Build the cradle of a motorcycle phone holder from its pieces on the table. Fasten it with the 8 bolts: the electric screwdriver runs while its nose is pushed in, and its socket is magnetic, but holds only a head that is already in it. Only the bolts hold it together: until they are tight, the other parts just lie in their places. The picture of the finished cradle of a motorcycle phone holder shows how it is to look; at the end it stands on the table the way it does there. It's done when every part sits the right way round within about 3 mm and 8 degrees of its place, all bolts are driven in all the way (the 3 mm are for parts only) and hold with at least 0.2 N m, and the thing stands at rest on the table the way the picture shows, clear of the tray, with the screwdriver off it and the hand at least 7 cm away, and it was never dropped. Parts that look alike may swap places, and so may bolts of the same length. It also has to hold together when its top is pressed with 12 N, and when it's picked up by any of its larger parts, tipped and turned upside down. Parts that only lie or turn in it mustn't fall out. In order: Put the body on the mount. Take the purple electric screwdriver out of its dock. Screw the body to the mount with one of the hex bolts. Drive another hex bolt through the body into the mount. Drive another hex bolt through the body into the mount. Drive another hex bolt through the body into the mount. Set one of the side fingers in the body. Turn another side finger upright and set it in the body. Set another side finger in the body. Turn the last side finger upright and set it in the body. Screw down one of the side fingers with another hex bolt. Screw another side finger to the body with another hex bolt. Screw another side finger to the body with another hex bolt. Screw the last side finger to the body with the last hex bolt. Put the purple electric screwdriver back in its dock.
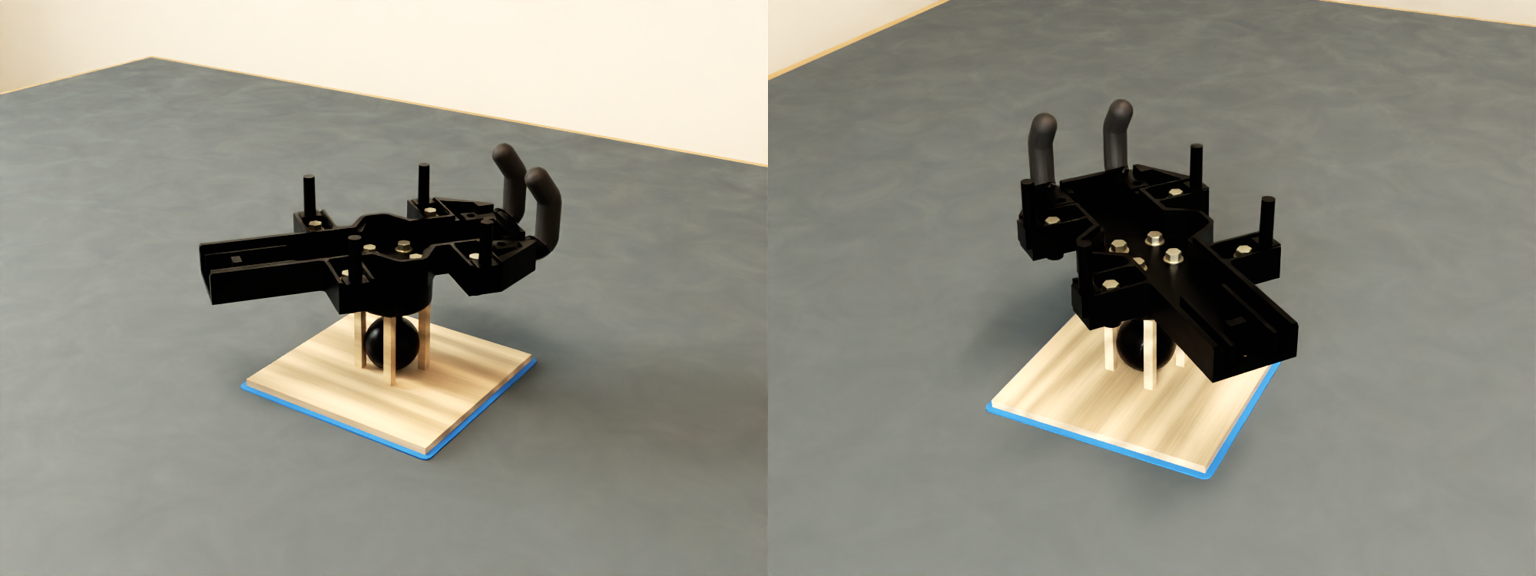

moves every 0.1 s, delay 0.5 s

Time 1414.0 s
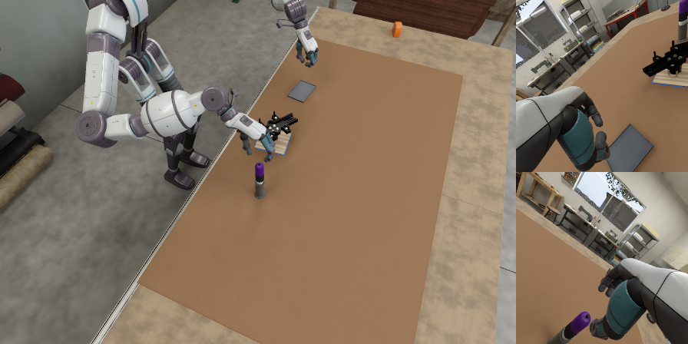C553 R500748463516596479584475451060t521518653i533599654m509598654e358732477 L556771622500600500434500575002t524458634i527425636m509446593e494717747

hold
hold
hold
hold
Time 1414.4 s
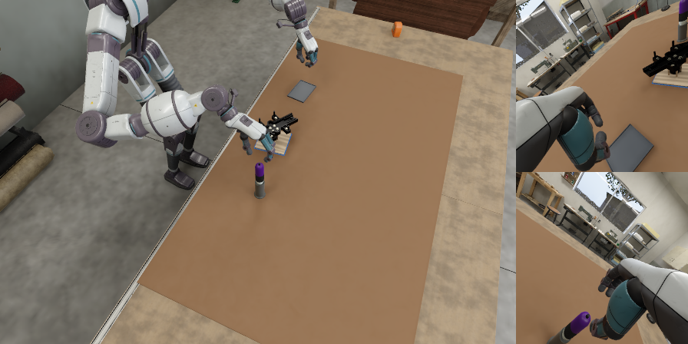C553 R500748463516596479584475451060t521518653i533599654m509598654e358732477 L556771622500600500434500575002t524458634i527425636m509446593e494717747

done
